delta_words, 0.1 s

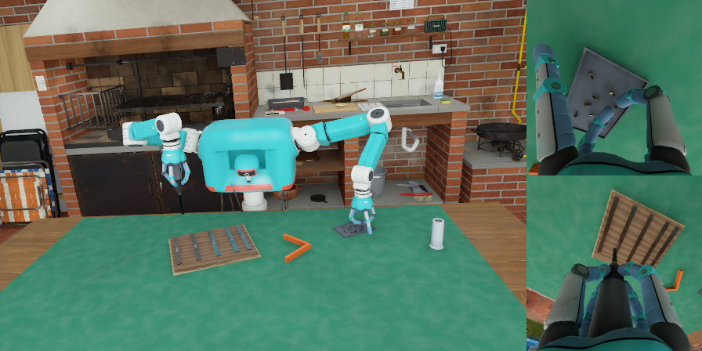R -348 482 1365, 0 100 0, 99 0 -13, 22, tips 0 -17 123, 16 0 123, 0 19 122, -20 0 123. L 348 759 1476, 0 100 1, 99 0 10, 10, tips 0 13 111, 92 0 113, 0 -11 111, -94 0 111. Base. Camera 1543, -2 33 94, 100 7 0

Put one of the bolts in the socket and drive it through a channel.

R up 1 close 15t498518489i479506488m491469479r533505478 L right 0 open 2t500501501i504500497m500498501r498500498 B500500500
